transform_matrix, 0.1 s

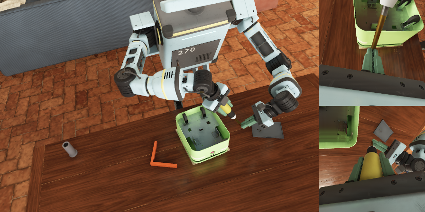R 526 -6 1046, 9 49 -87, -52 77 38, 36. L 542 84 907, -13 -73 -68, -98 17 0, 1. Base. Camera 1095 -323 1862, -64 5 -77, 23 97 -13
right matrix: -0.851 -0.517 0.087 0.526 -0.417 0.768 0.487 -0.006 -0.319 0.379 -0.869 1.046; gripper: 0.036
left matrix: -0.118 -0.985 -0.128 0.542 -0.665 0.175 -0.727 0.084 0.738 -0.001 -0.675 0.907; gripper: 0.001
base: 0.000 0.000 0.000

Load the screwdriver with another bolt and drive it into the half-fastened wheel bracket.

right matrix: -0.851 -0.517 0.092 0.526 -0.415 0.768 0.488 -0.004 -0.323 0.377 -0.868 1.044; gripper: 0.026
left matrix: -0.120 -0.984 -0.129 0.542 -0.655 0.176 -0.735 0.082 0.746 -0.004 -0.666 0.911; gripper: 0.000
